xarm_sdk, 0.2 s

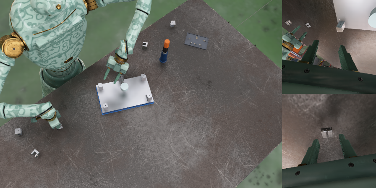R 408 -277 66, 0 7 -100, -99 17 2, 47. L 448 80 207, 12 -65 -75, 79 52 -32, 49. Base. Camera 1123 -408 1795, -29 32 -90, 66 75 6
right.set_servo_cartesian([408.3, -277.1, 65.9, 179.0, 4.0, -99.8])
right.set_gripper_position(364)
left.set_servo_cartesian([448.0, 80.1, 207.4, -157.0, 35.1, 137.2])
left.set_gripper_position(375)
base.move(0.0, 0.0, 0.0)

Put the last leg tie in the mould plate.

right.set_servo_cartesian([406.8, -290.7, 46.9, 179.9, 0.0, -105.0])
left.set_servo_cartesian([415.7, 45.4, 233.1, -154.2, 46.3, 135.8])
